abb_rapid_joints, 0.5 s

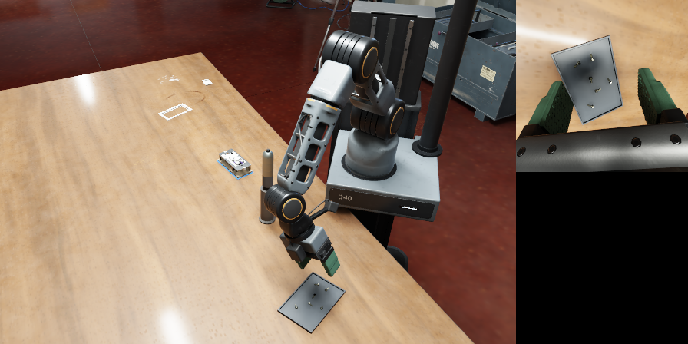R joints 23 34 110 32 51 -21, 459 -84 97, 0 45 -89, 43 81 41, 75. Torso joints 474. Base. Camera 1202 -32 934, -76 -20 -61, -25 97 0
MoveAbsJ [23.2,34.3,109.7,32.4,51.4,-21.5], vmax, fine, tool0;
g_MoveTo 75.5;
Set_torso [474.1];
Set_base [0.0,0.0,0.0];

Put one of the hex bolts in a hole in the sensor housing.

MoveAbsJ [28.2,42.4,107.8,56.7,58.1,4.2], vmax, fine, tool0;
g_MoveTo 69.5;
